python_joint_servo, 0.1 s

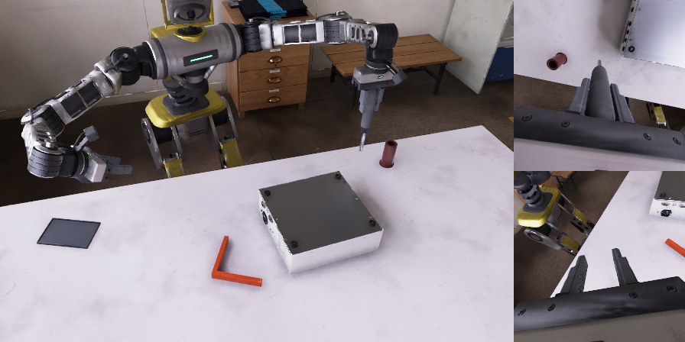R joints 57 68 -39 76 -49 115 -88, 381 -354 993, -28 77 -58, 94 35 0, 40. L joints 107 41 -87 61 -86 108 7, 541 323 1045, 0 0 -100, -25 -97 0, 30. Torso joints 339. Base. Camera 1301 -482 1710, -66 38 -65, 50 87 0
right.servo_j([0.997, 1.190, -0.679, 1.329, -0.856, 2.014, -1.530])
right.gripper.move(0.040)
left.servo_j([1.863, 0.714, -1.517, 1.057, -1.494, 1.889, 0.114])
left.gripper.move(0.030)
torso.move(0.339)
base.move(0.000, 0.000, 0.000)

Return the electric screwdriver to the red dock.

right.servo_j([0.996, 1.191, -0.679, 1.330, -0.856, 2.013, -1.530])
left.servo_j([1.871, 0.780, -1.525, 1.009, -1.522, 1.899, 0.091])
left.gripper.move(0.000)
